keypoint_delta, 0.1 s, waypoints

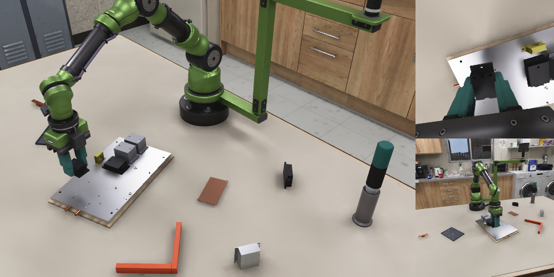R -342 672 801, 0 100 0, 56 0 83, 34. Camera 757, 0 59 81, 100 0 0

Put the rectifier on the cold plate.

R517538446520500526479500472
